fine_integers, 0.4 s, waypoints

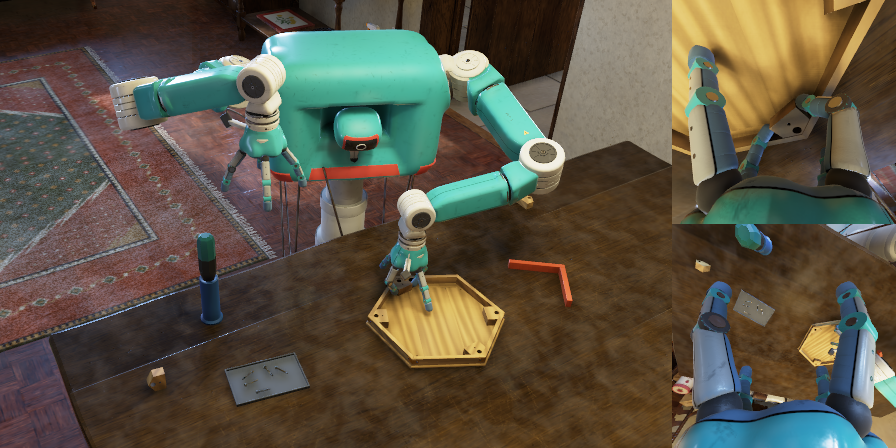R 433 -244 358, 0 0 -100, 0 100 0, 126, tips 0 -73 123, 72 0 123, 0 72 123, -72 0 123. L 378 74 25, -2 -2 -100, 42 -91 0, 39, tips 0 26 122, 86 0 117, 0 -26 122, -81 0 119. Base. Camera 1599 -330 1104, -80 16 -58, 16 99 4
43293,-24370,35776,8,31402,53,12610,0,-7259,12320,7239,0,12327,0,7241,12326,-7240,0,12327,37770,7408,2539,30582,6732,-425,3939,0,2637,12246,8556,0,11702,0,-2642,12246,-8148,0,11897,0,0,0

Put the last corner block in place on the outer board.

43291,-24366,35778,6,31402,53,12610,0,-7253,12323,7235,0,12329,0,7235,12329,-7235,0,12329,38119,7458,7996,30580,6736,-422,4703,0,3053,12333,9519,0,10924,0,-3004,12333,-9383,0,11036,0,2,2
